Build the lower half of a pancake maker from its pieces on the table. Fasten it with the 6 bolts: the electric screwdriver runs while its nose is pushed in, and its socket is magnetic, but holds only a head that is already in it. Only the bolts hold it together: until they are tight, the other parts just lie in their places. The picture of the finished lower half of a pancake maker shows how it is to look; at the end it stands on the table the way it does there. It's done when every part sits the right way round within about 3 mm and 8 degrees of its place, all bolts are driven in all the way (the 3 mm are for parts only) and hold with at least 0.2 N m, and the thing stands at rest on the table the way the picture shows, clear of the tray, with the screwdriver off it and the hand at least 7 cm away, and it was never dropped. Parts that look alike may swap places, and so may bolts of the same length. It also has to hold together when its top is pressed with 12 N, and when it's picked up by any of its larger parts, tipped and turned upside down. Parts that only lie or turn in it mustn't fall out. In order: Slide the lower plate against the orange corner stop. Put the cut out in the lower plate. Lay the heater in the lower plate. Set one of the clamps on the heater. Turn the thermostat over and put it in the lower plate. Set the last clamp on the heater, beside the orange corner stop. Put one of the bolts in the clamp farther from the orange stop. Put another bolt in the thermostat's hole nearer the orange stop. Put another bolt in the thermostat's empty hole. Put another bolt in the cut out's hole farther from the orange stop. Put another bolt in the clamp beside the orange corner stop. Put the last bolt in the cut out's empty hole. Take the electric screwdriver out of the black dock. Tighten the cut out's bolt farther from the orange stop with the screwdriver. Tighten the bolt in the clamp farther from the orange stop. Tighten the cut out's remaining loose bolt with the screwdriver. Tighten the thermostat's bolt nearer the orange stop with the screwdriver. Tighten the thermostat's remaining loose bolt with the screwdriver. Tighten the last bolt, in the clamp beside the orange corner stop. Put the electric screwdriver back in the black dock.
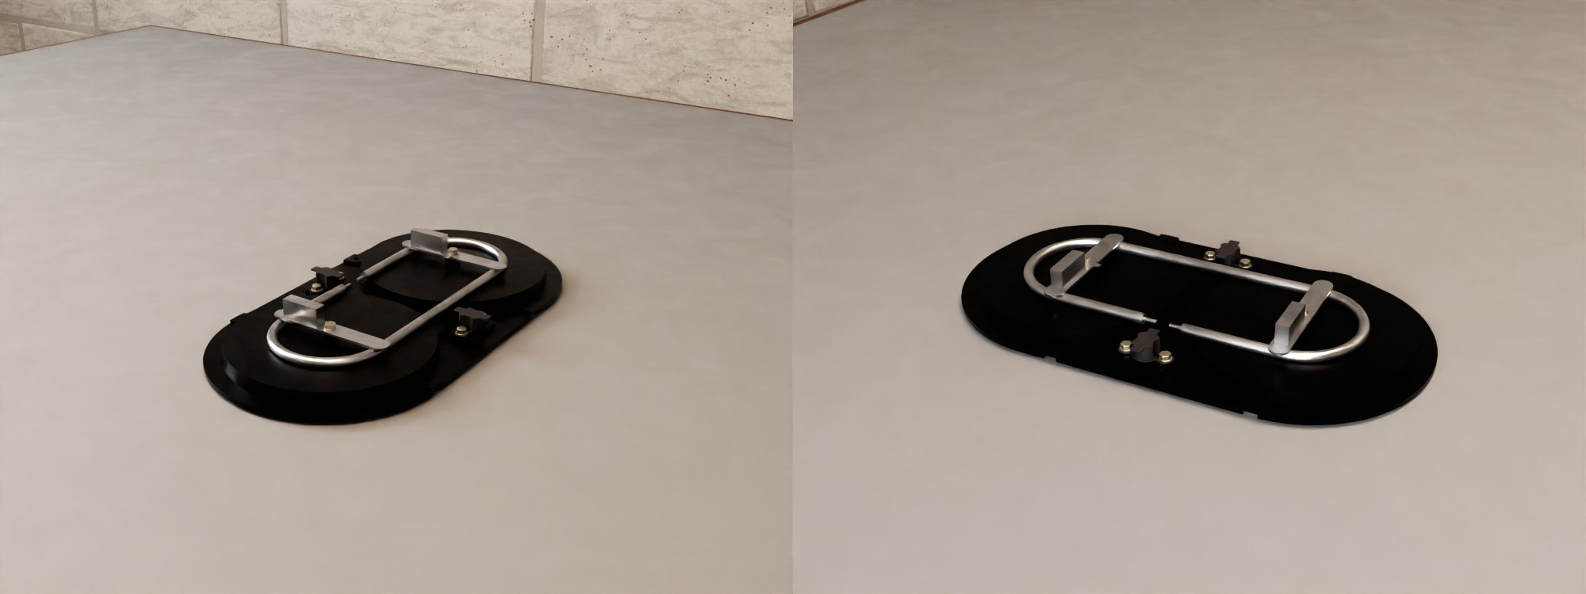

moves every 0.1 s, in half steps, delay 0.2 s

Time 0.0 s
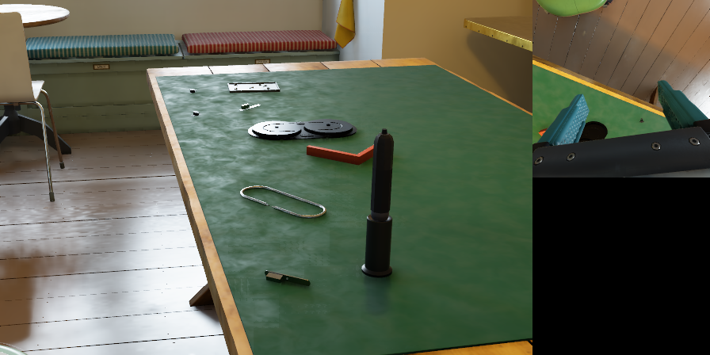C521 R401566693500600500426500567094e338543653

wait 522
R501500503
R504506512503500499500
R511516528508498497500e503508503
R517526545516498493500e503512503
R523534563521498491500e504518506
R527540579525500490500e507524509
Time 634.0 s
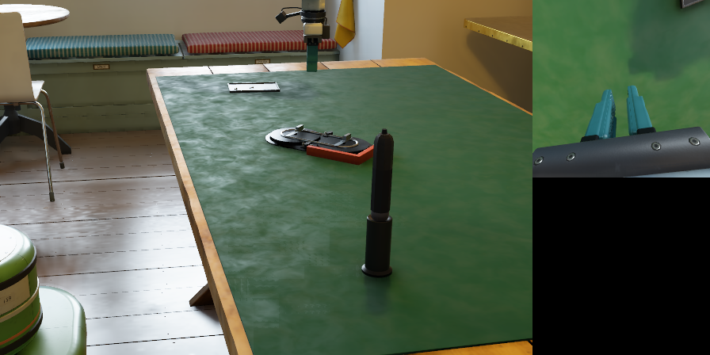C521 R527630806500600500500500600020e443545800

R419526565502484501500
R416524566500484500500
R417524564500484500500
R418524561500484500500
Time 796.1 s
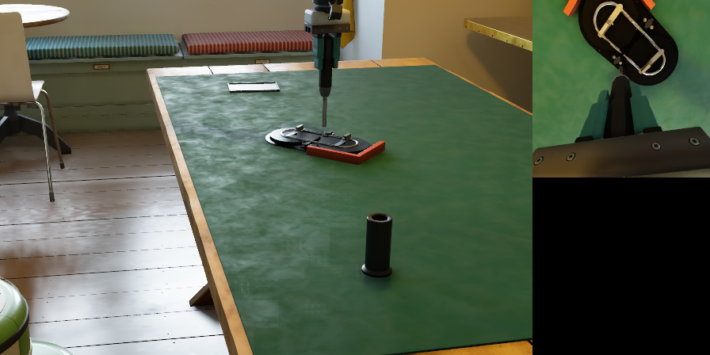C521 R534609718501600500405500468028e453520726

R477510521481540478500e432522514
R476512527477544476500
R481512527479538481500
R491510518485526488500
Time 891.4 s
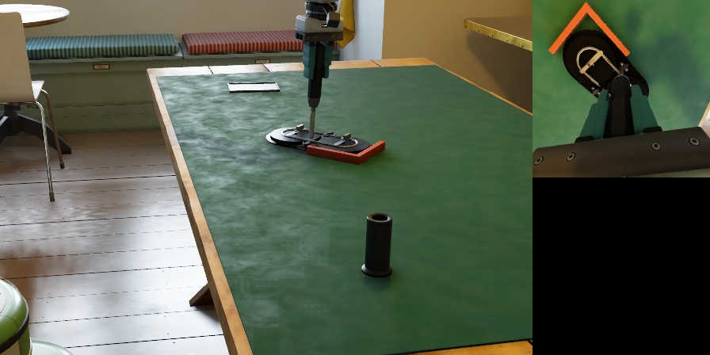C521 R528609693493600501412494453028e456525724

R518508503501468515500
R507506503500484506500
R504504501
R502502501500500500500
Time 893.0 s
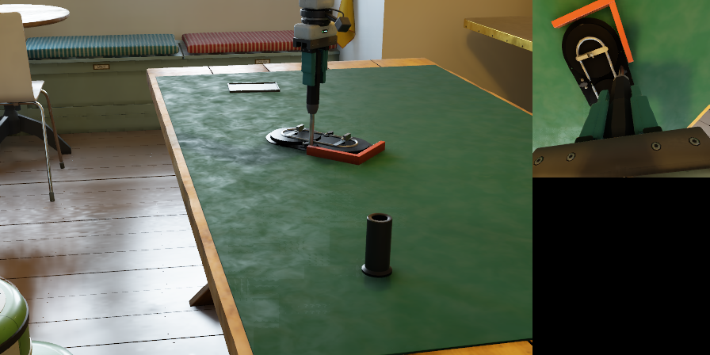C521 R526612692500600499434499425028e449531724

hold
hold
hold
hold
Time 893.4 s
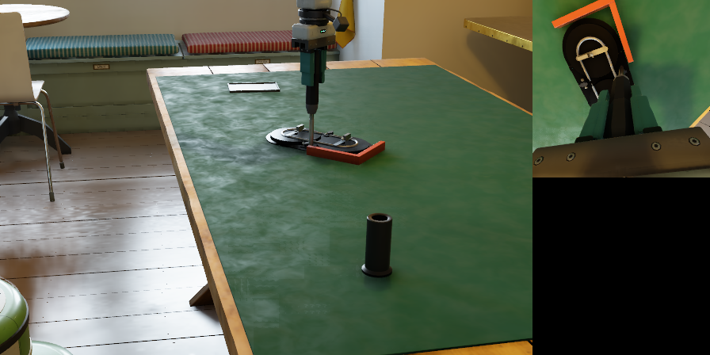C521 R525613692501600499434500425028e448531724

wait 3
R500500500
R500502500
R498506499
R498508499
R498508499
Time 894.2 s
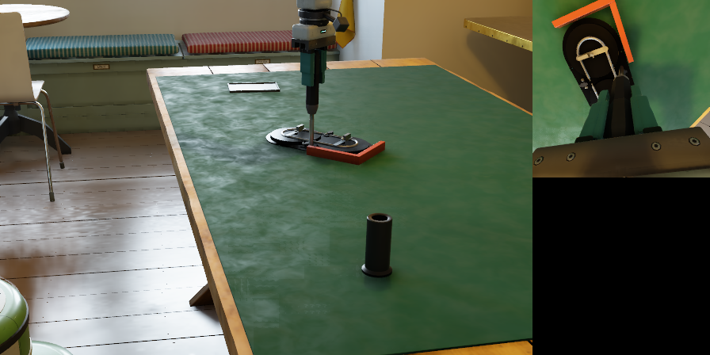C521 R525613692500600499434500425028e449531724

hold
R499506497
hold
hold
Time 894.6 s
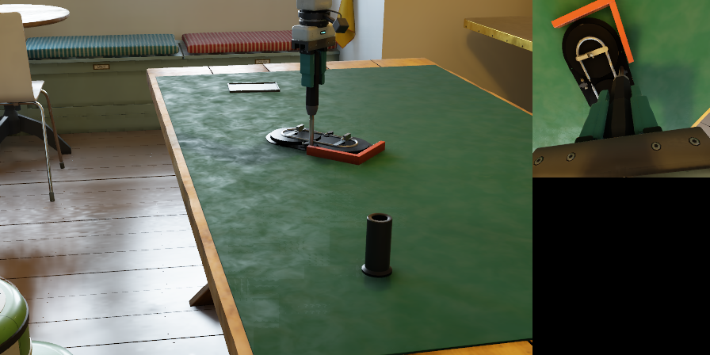C521 R525613692501600499434500425028e449532724

hold
hold
hold
R498508499
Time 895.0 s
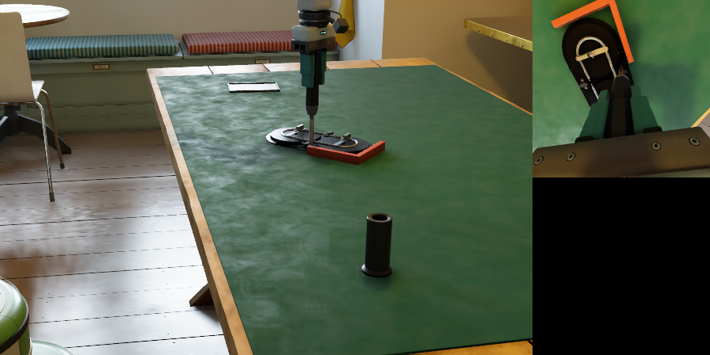C521 R525613692501600500434500425028e449532724

R498514499
R500520500
R500522500
R498526499
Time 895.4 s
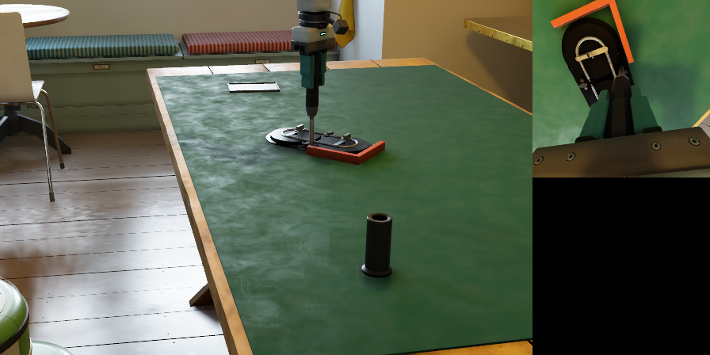C521 R525614692501600500434500425028e449532724

R498528499
R498530499
R498532499
hold
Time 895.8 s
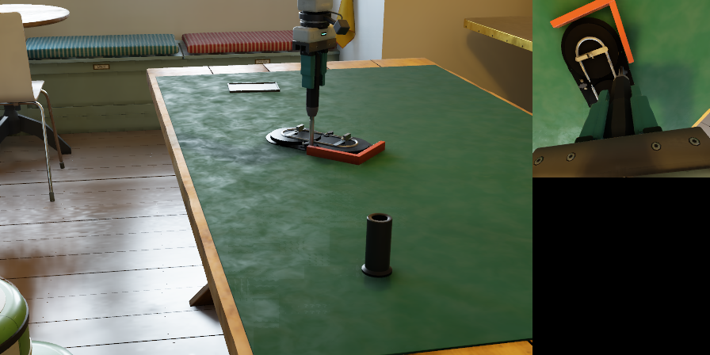C521 R526614692500600499433499425028e450532724

hold
hold
R496532499
hold
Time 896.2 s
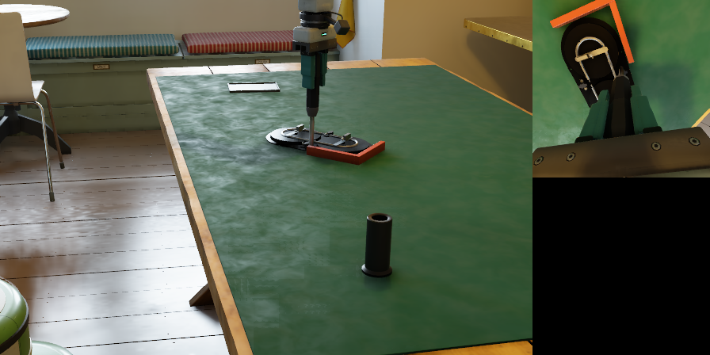C521 R526614692500600499433499425028e450532724

hold
hold
R496534499
hold
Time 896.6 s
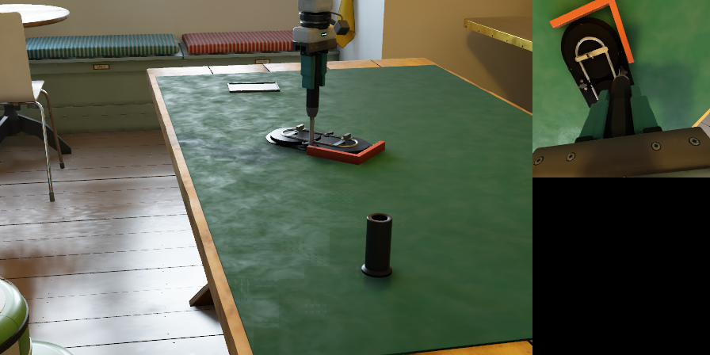C521 R526614692500600499433499425028e449532724

hold
hold
hold
hold
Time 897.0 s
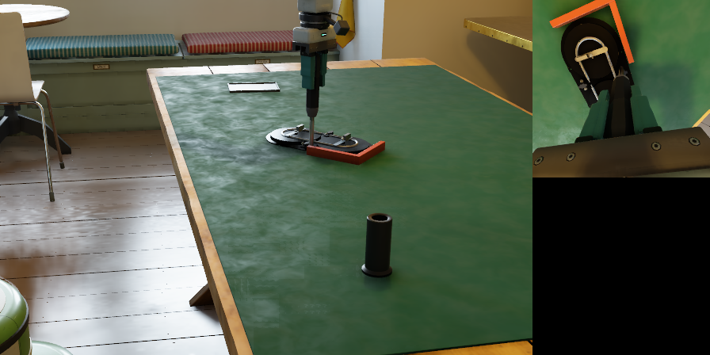C521 R526614692500600499433499425028e449532724

R497534497
hold
hold
hold
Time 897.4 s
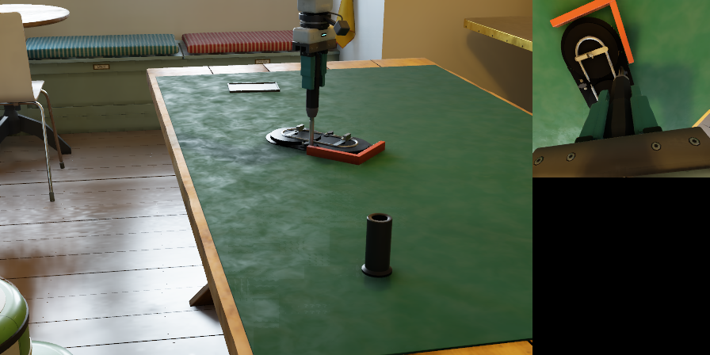C521 R526614692500600499434499425028e450532724

hold
hold
hold
hold
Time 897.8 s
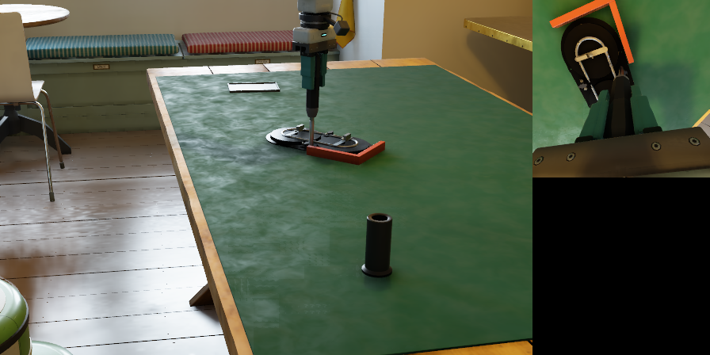C521 R526614692500600500433500425028e450532724

hold
hold
hold
hold
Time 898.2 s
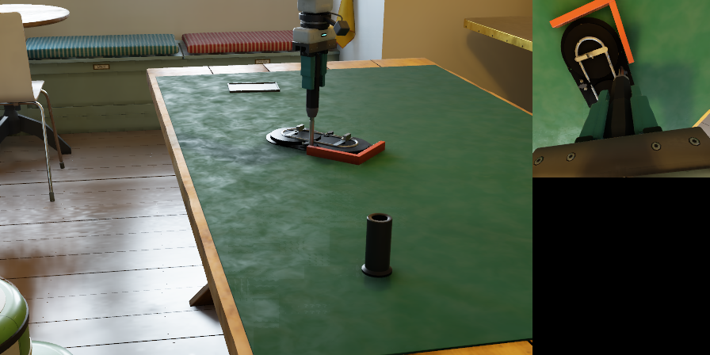C521 R526614692500600499433499425028e450532724

hold
R496532499
R496528499
R500522496502500501500
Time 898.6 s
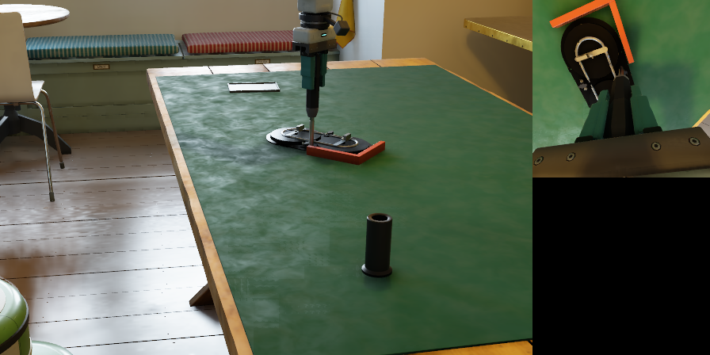C521 R526614692500600499433499425028e450532724

R505516493505500504500
R513512488508500512500
R524508482514500520500
R535510475519500529500
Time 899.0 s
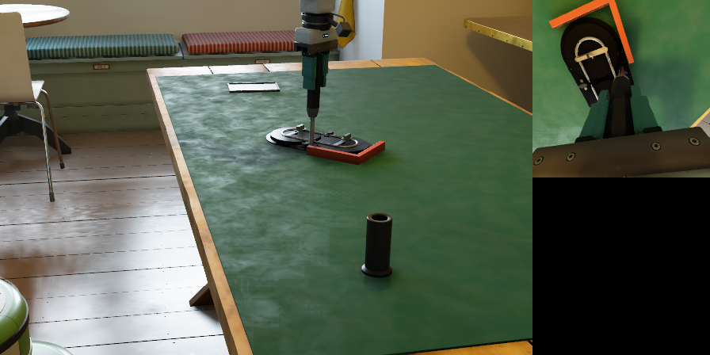C521 R526614691497600502433500425028e451532723

R542512469524500533500
R539514470524500531500
R531510476520500525500
R516500487509500514500
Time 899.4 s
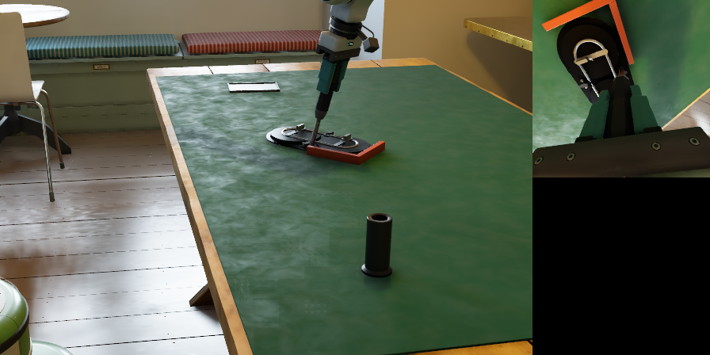C521 R534615686476596516434496425028e472529714

R501484496501502503500
R484470507493508491500
R466466517488518482500
R450472528481530478500
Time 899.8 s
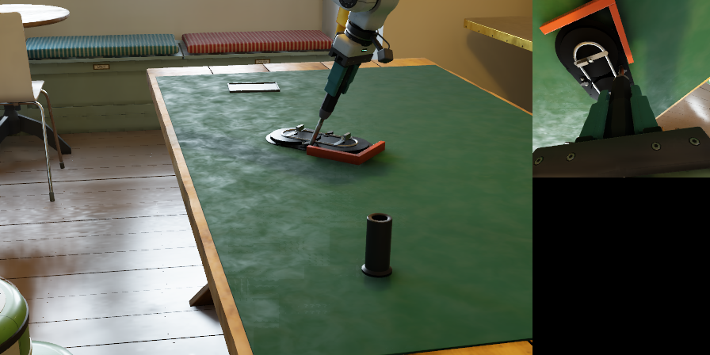C521 R536613684470593521433495426028e481527707

R442478533475542475500
R444486538474546479500e376492570
R453492538475544482500
R465498534480536486500
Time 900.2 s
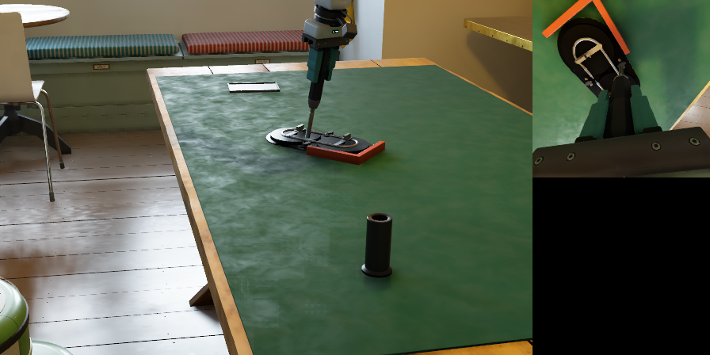C521 R527609690489599512417498444028e465524720

R479498526485526490500
R490498515491514496500
R495498507496506499500
hold
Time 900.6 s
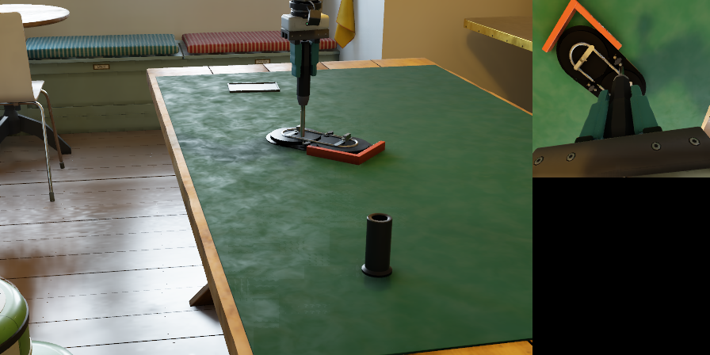C521 R520609696500600500406500465028e446523728

hold
hold
hold
hold
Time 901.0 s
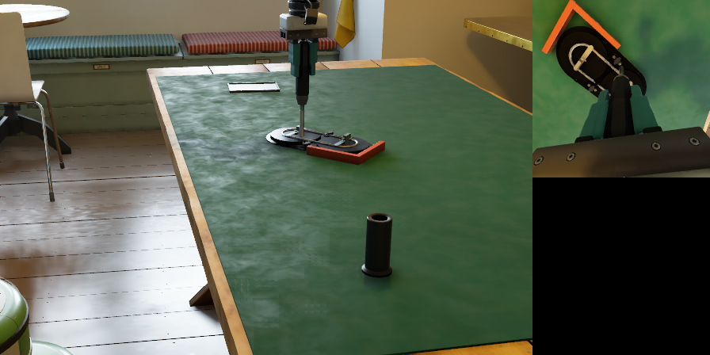C521 R520609697500600499406500466028e444523729

hold
hold
hold
hold
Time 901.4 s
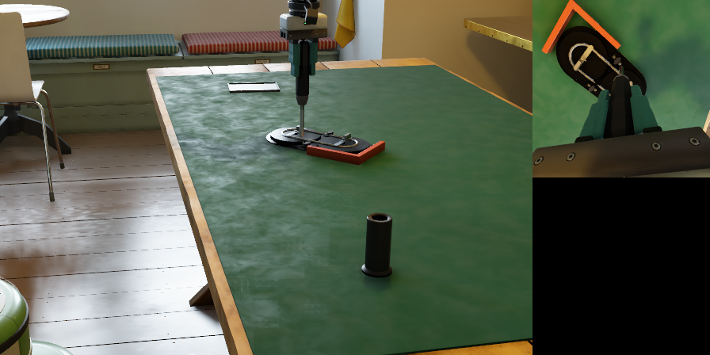C521 R520609697500600499406500466028e444523729

hold
hold
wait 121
R501500498500494500500
R501504496500488500500
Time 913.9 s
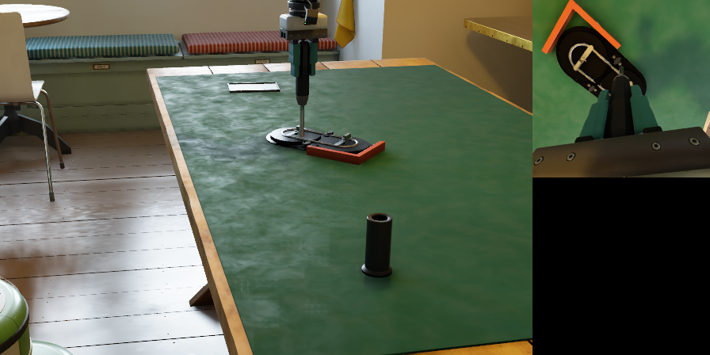C521 R520609697500600499406500466028e444523729

R504508495500482500500
R504510495500480500500
R504508495500486500500
R501504496500494500500
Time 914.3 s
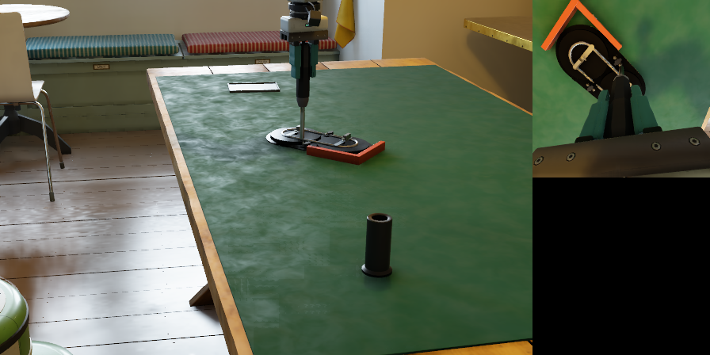C521 R520610696500600499409500459028e445525728

R500502500
R500502500
hold
R501500498
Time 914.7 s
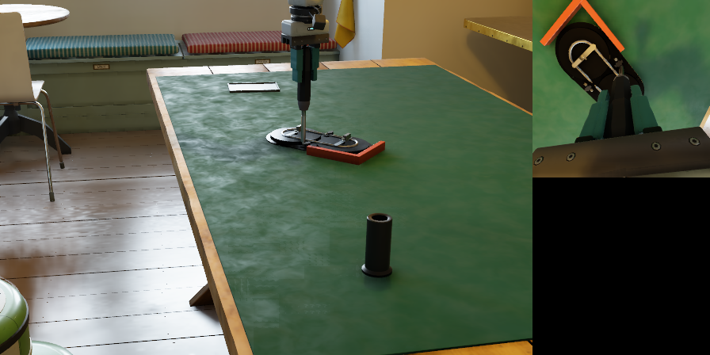C521 R521612695500600499411500454028e445526727

R498498499
hold
hold
R498498499
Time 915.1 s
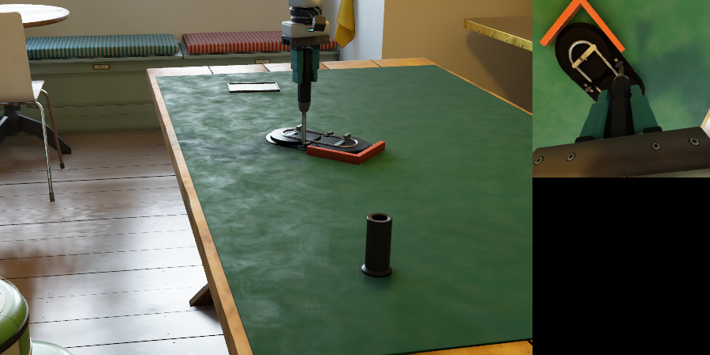C521 R521612695501600499411500454028e445527727

hold
R497498497
hold
hold
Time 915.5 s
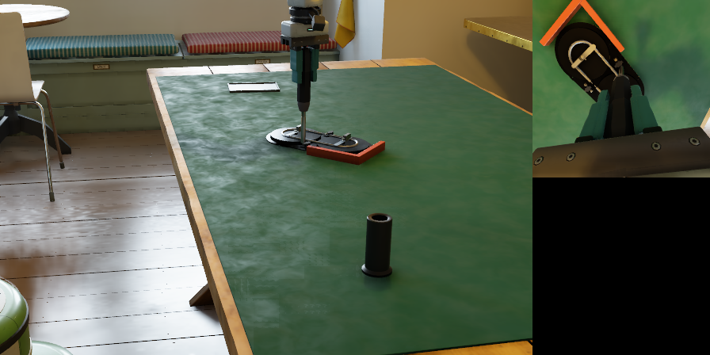C521 R521612695501600499411500454028e445527727

R498498499
hold
hold
hold
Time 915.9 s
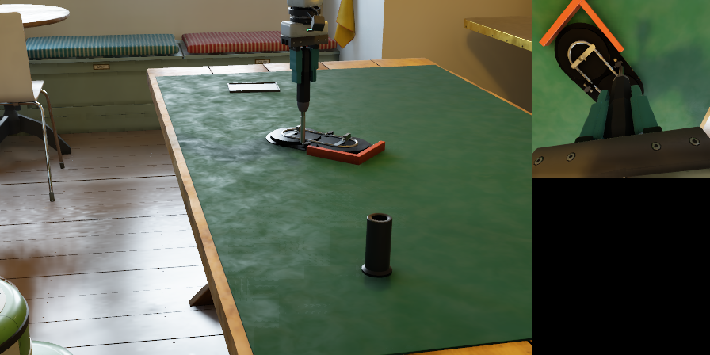C521 R520612695501600499411500454028e445527727

hold
hold
hold
hold
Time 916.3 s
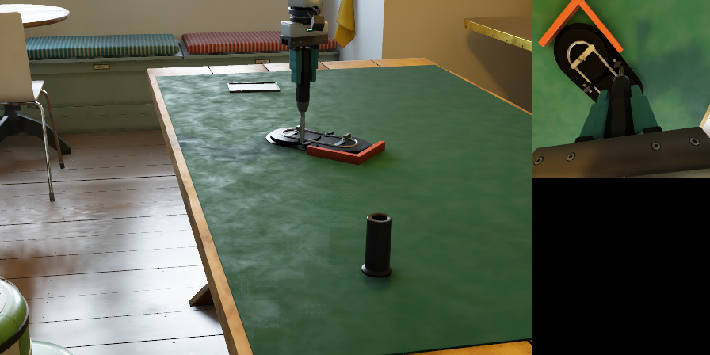C521 R520612695500600499411500454028e445527727

R498496499
R497490501500502500500
R499484504500508500500
R502482507500516500500
